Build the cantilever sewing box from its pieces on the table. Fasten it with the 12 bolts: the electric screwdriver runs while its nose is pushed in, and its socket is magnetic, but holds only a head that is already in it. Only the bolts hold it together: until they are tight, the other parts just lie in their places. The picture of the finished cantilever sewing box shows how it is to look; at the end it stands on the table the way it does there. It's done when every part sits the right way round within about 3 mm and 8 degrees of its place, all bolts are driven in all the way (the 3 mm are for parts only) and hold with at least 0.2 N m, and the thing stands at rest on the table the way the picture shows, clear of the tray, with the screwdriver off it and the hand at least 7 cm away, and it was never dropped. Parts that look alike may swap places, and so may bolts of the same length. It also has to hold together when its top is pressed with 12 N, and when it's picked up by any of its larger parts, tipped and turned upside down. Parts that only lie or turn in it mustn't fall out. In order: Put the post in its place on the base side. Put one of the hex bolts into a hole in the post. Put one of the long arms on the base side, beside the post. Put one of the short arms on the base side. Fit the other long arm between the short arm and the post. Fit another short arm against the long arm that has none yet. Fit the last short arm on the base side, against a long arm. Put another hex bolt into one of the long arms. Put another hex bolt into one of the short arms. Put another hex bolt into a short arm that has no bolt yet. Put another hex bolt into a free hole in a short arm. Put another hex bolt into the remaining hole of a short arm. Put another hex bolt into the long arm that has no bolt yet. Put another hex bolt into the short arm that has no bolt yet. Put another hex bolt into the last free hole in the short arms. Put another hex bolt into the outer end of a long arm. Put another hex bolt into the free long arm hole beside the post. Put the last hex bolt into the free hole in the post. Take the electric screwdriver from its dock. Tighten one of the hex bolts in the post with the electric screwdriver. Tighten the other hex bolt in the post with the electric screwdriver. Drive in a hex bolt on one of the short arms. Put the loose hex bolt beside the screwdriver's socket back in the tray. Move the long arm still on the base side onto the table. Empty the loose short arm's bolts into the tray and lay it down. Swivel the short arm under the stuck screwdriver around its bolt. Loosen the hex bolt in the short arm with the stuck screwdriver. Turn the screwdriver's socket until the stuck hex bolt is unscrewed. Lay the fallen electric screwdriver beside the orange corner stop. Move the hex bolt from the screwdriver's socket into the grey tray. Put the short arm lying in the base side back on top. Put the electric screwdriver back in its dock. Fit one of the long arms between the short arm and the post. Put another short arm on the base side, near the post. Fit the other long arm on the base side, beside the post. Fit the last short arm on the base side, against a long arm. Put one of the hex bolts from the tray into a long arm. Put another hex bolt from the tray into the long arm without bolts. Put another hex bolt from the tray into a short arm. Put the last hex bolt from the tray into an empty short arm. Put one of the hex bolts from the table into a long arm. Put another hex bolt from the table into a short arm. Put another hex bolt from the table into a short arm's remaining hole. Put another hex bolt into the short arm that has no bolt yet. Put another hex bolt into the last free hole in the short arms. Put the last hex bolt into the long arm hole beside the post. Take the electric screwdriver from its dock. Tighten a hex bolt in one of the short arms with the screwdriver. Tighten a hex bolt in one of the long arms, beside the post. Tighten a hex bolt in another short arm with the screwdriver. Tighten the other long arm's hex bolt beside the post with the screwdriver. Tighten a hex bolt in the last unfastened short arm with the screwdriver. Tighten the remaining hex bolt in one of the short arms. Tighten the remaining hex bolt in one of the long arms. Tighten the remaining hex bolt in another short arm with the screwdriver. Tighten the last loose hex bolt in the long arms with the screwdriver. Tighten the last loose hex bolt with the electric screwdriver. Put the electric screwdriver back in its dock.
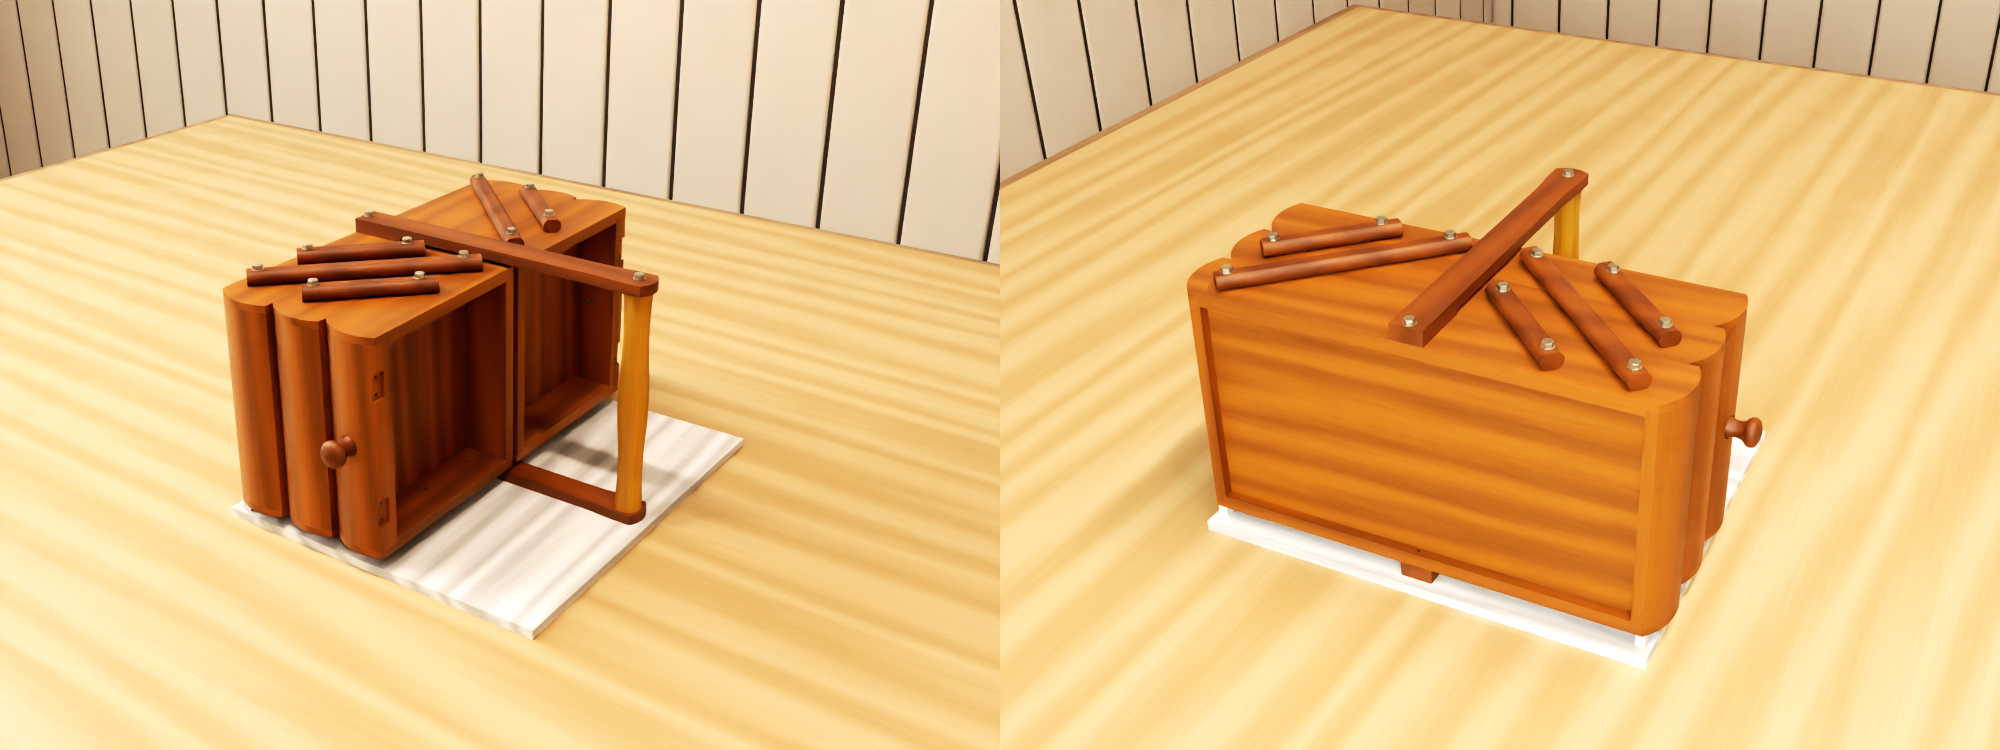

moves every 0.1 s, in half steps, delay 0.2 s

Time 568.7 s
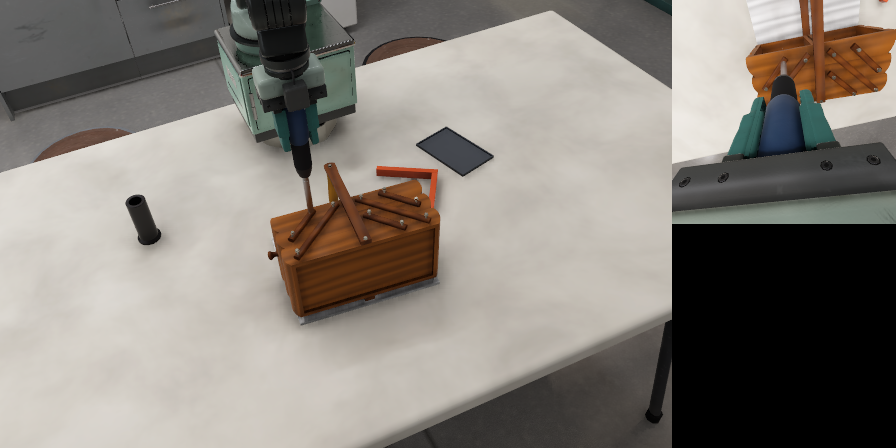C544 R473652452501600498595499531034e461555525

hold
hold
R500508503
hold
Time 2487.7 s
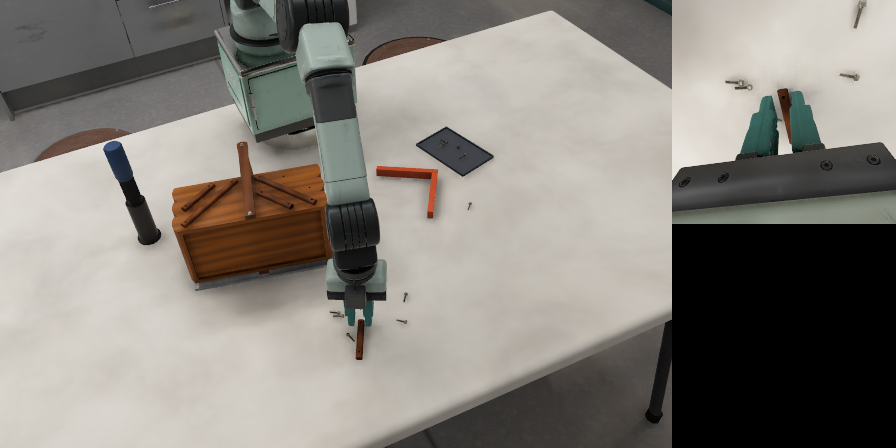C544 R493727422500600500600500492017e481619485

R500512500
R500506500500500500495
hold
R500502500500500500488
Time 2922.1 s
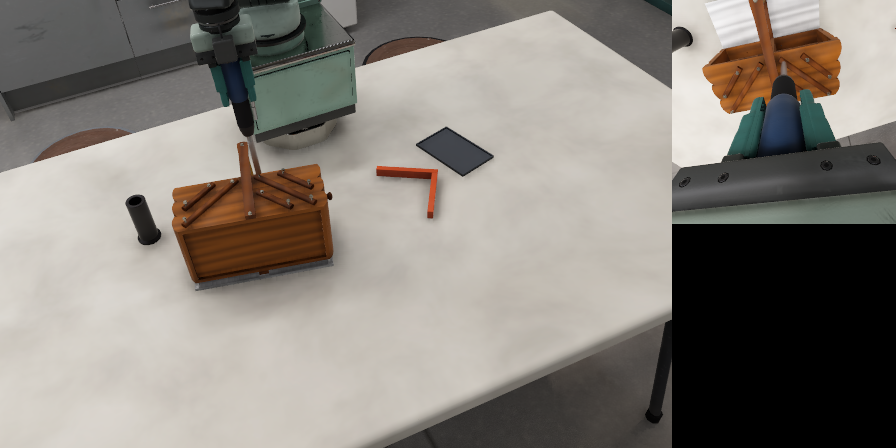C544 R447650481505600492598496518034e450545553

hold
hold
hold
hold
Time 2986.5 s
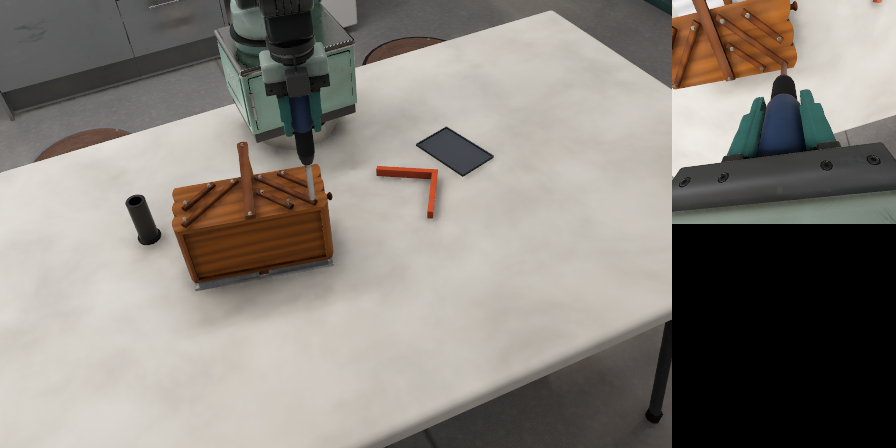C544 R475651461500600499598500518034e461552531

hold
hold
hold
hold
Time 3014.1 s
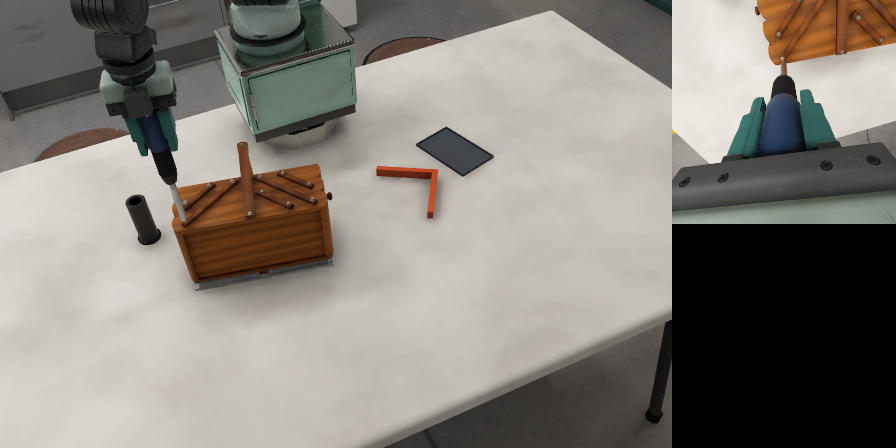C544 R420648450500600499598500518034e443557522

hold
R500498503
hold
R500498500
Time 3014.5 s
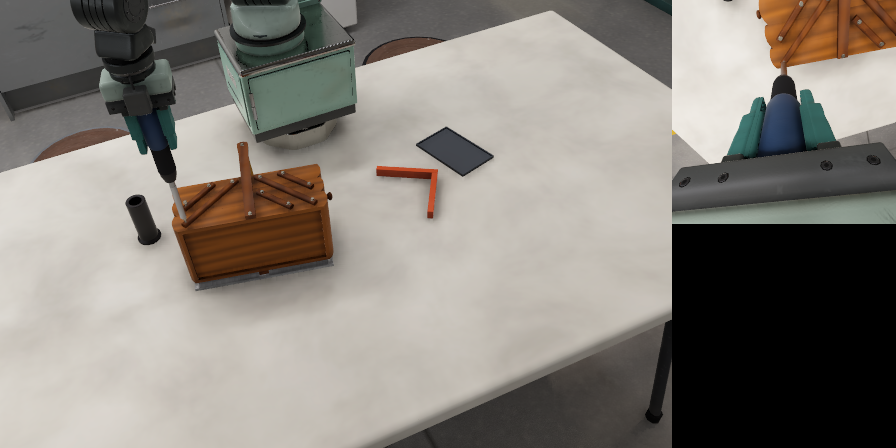C544 R419648451500600499598500518034e443557522

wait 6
R500498497503500500500
hold
hold
hold
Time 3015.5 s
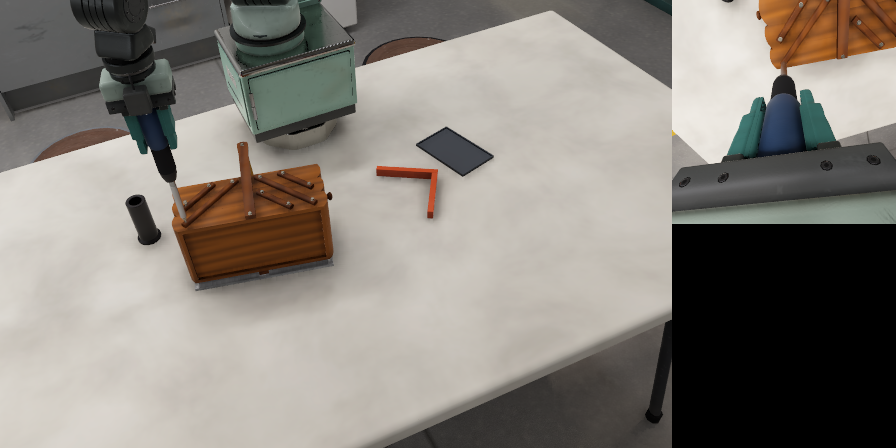C544 R419648451500600501598500518034e443557522

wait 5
R500500500
R500502500
R500502500
hold
R500500500
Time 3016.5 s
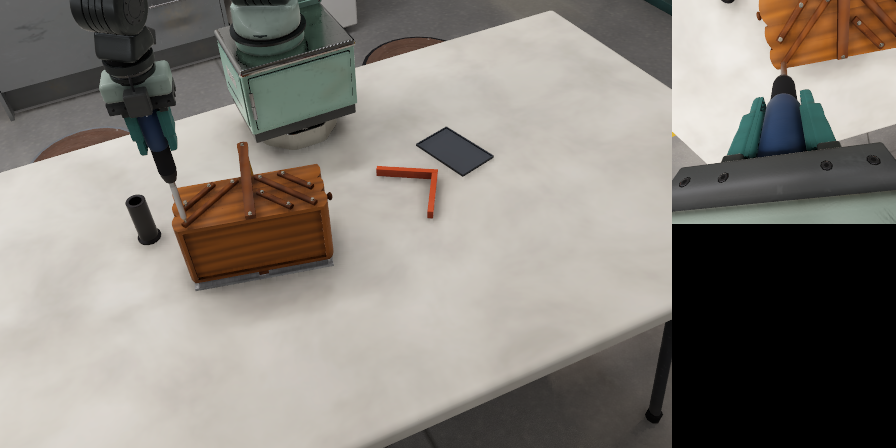C544 R419649451500600501598500518034e443557521

hold
R500500500500488500500
R500500500500472500500
R500500500500464500500
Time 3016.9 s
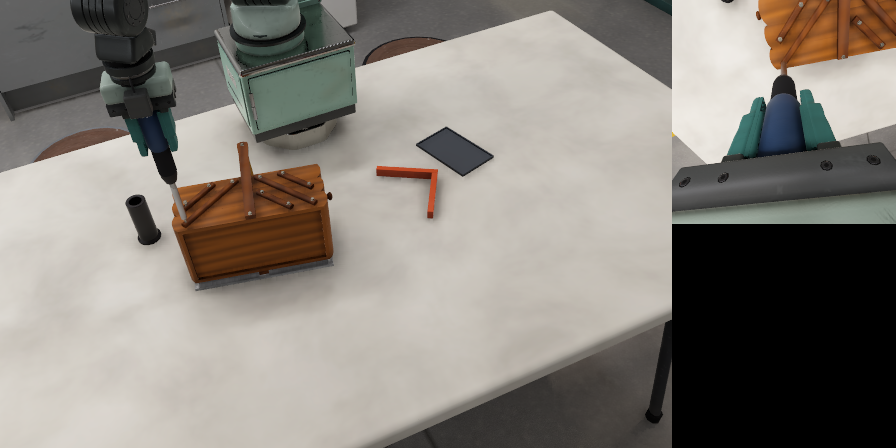C544 R419649451500600501598500519034e443557522

R500500500500462500500
R501500501500462500500
R500500503500464500500
R500500500500488500500
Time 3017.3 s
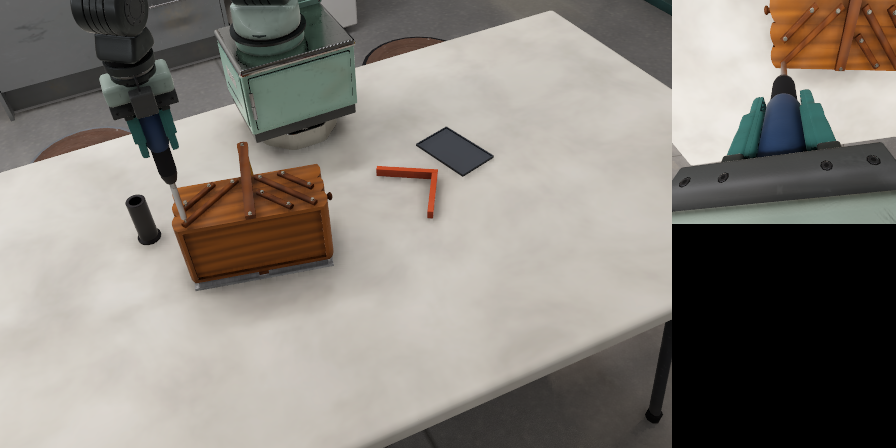C544 R420649451500600501590500544034e441557522

R500500500501518501500
R500500500501534501500
R499502501500538500500
R499502501500538500500
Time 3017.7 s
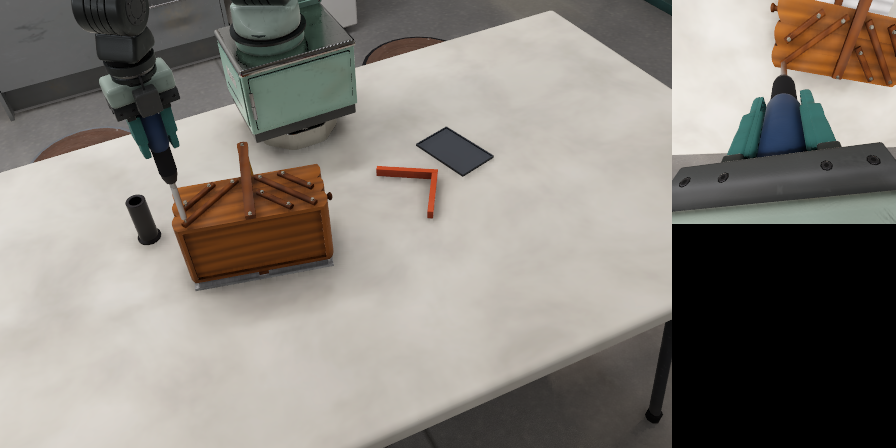C544 R420649451500600500589500545034e441557522

R500502500500536500500
R500502500501524501500
hold
hold
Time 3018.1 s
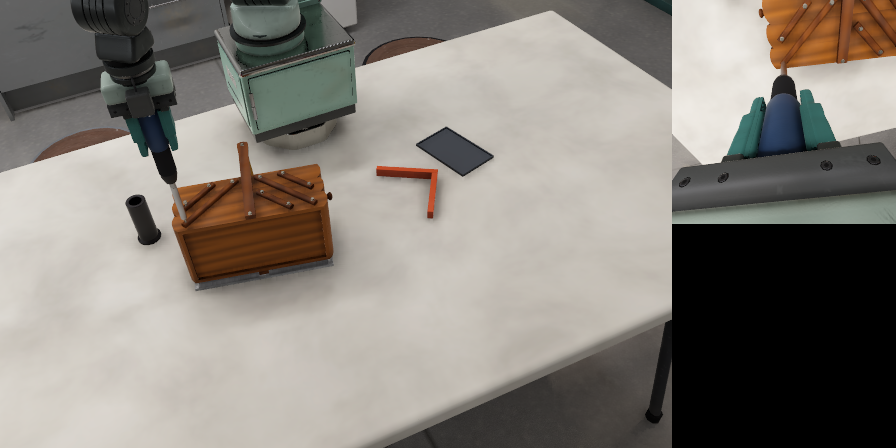C544 R419649451500600500598500519034e443557522

hold
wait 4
R500500500500510500500
R500500500500526500500
R500500500500536500500
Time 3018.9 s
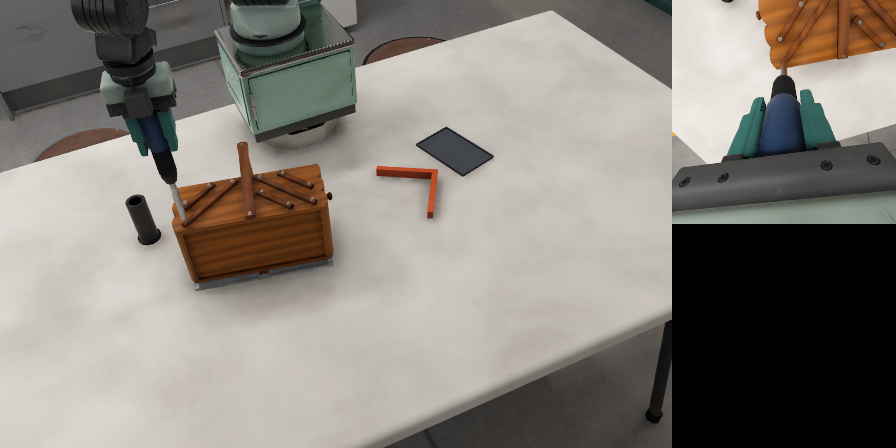C544 R419649451500600500599500517034e443557522

R500500500500538500500
R500498500500538500500
R499496501500536500500
R500498500501536501500
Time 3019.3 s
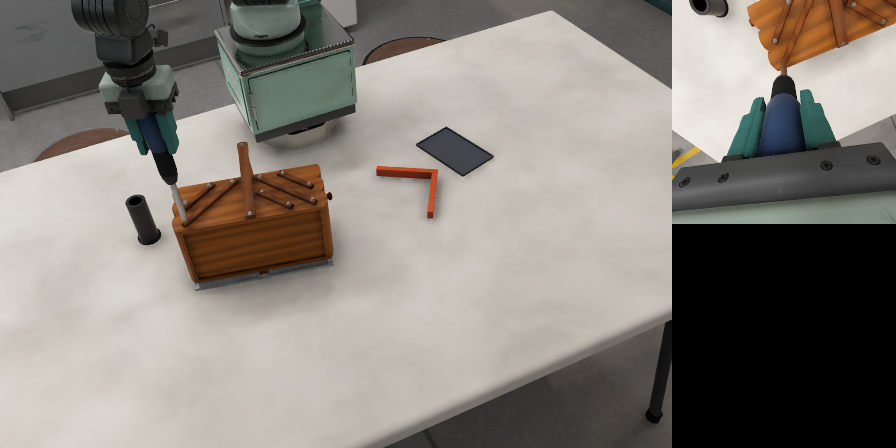C544 R419650451500600500599500490034e444557521

R499498501501538501500
R499498501500518500500
R499498501500486500500
R501498501501466501500
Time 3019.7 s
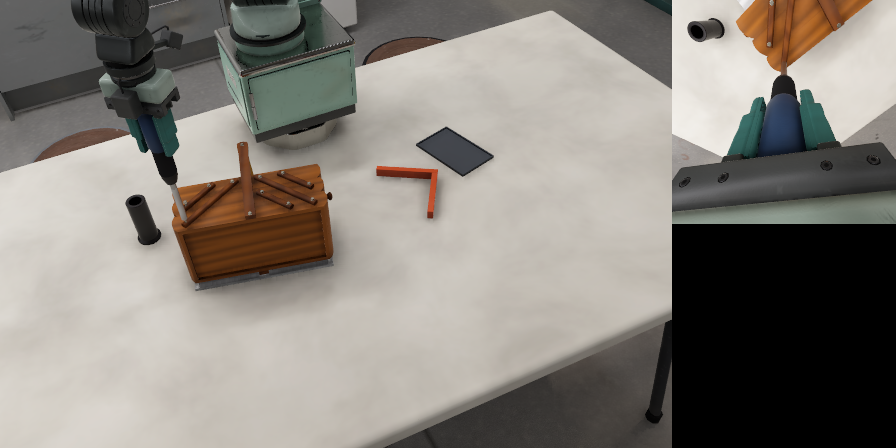C544 R419650451500600500593500464034e446557521

R501498501501462501500
R500498500500462500500
R499498501500464500500
R500498500501464501500
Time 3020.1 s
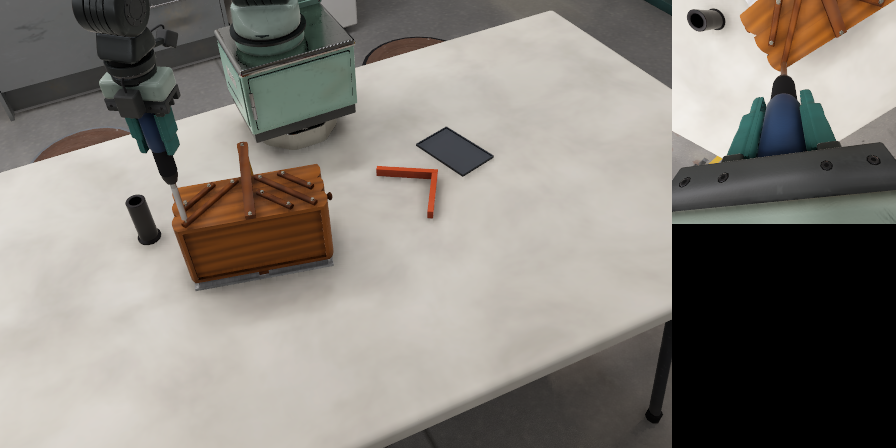C544 R419650451500600500599500487034e444557522

R499500501500462500500
R499500501500472500500
R500498500501488501500
hold
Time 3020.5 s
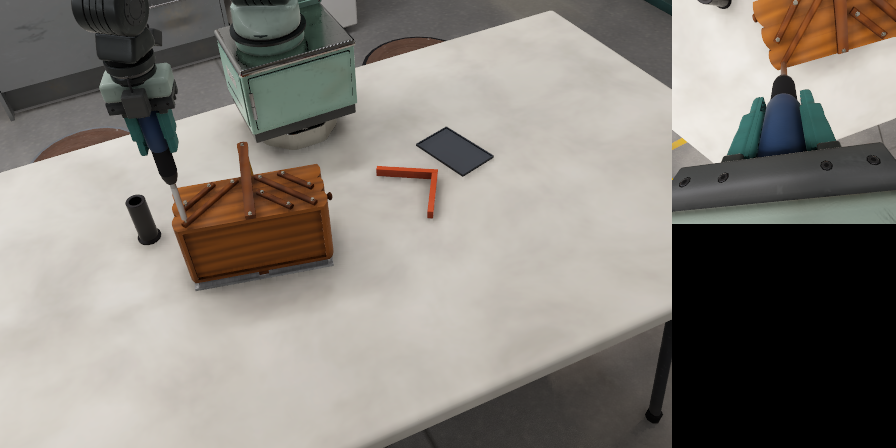C544 R419650451501600499599499515034e443557522

hold
R499498501500500500500
hold
hold
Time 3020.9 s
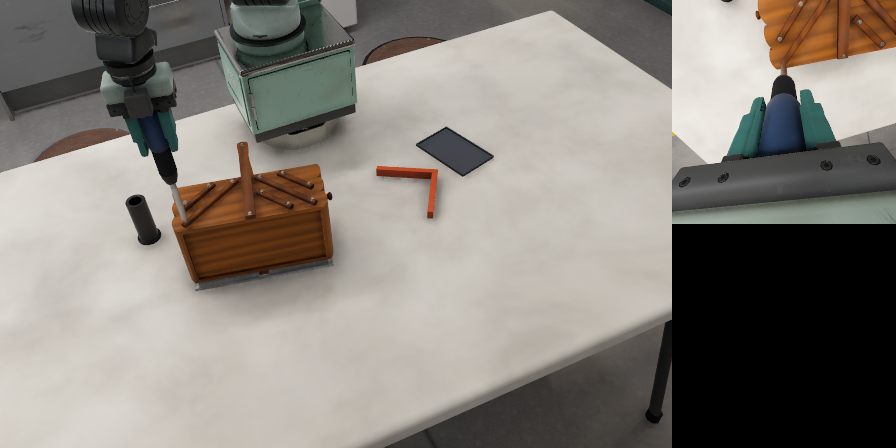C544 R419650451500600500598500517034e443557522

hold
R500500500501500501500
hold
hold
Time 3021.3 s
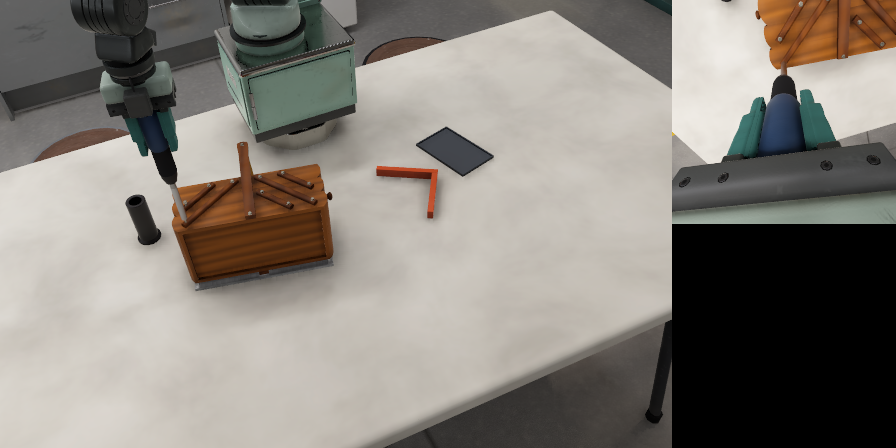C544 R419650451501600499598500517034e443557522

R501498501
R501500501
hold
hold
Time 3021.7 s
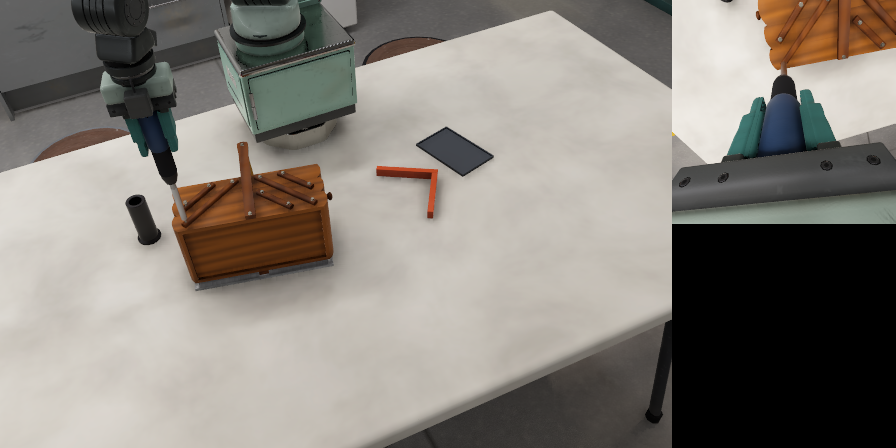C544 R420650451500600500598500517034e443557522

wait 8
R501498499
hold
R501498499499500501500
R501498499
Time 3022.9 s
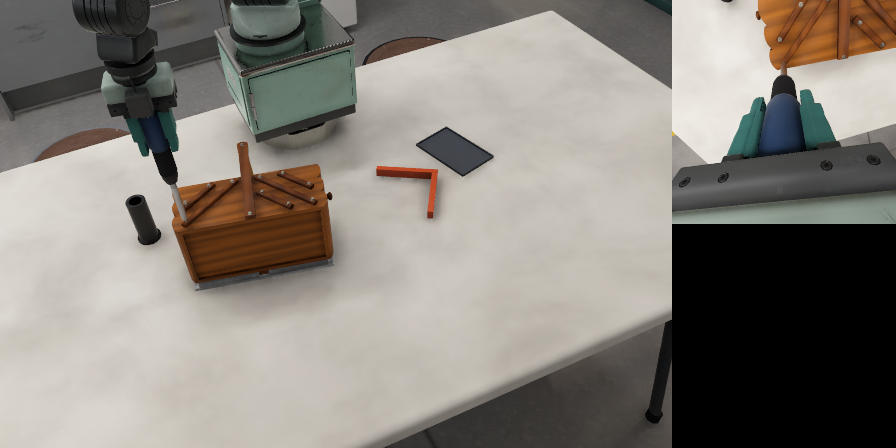C544 R420650451500600500598500517034e443557522

hold
hold
R500502500
R500504500500500500500
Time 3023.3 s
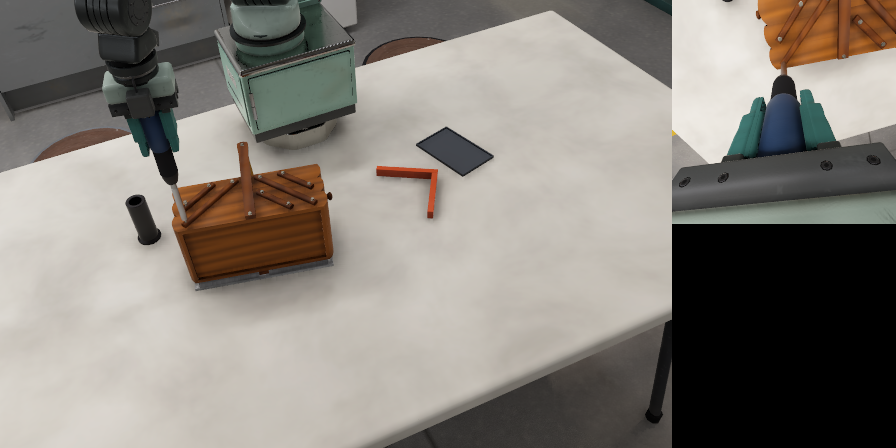C544 R420650451499600500598501517034e443557522

R500508500
R500510500
R500510500
hold
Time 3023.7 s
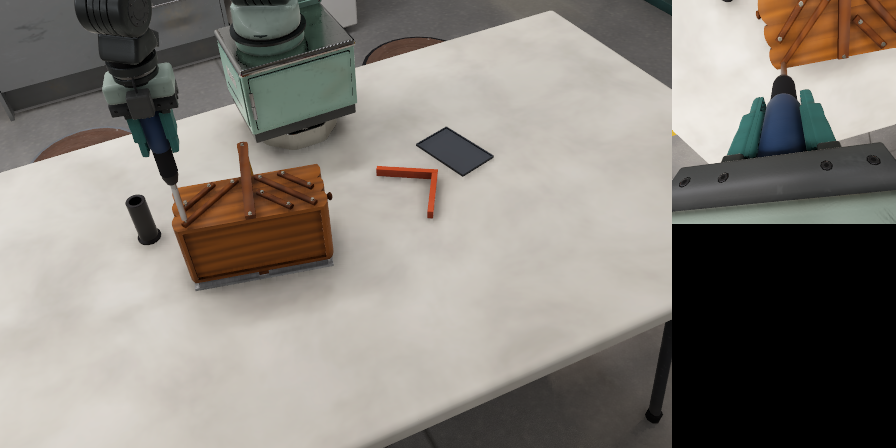C544 R420650451499600500598501517034e443557522

hold
R500508500
hold
hold
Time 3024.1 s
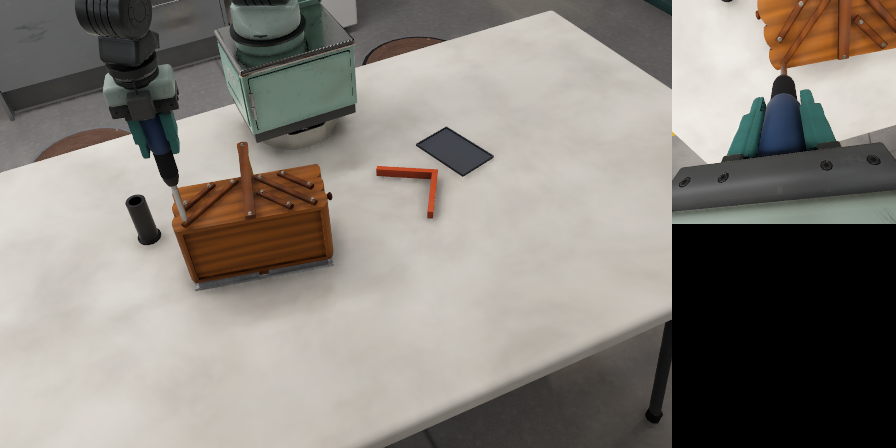C544 R420650451499600500598501517034e443557521

hold
hold
R500508500
hold
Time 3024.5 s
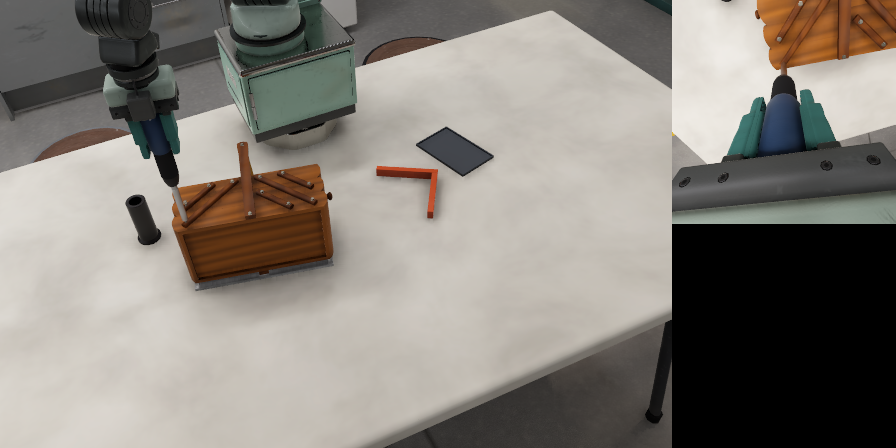C544 R420651451500600500598500517034e443557521

hold
hold
hold
R499508501
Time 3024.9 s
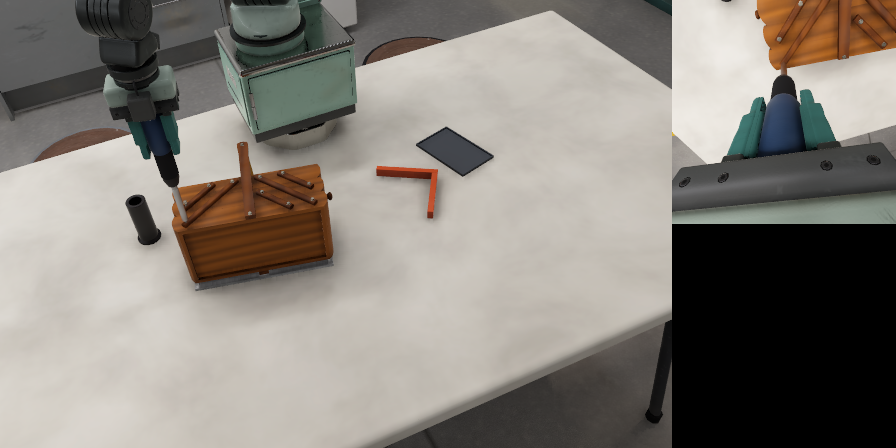C544 R420651451500600500598501517034e443557521

hold
hold
hold
hold
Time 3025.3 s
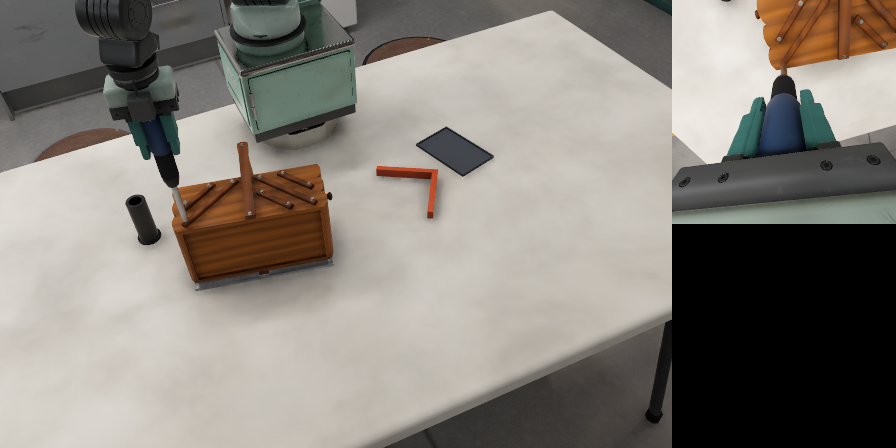C544 R420651451500600500598500517034e443557521

R500508500
hold
hold
hold
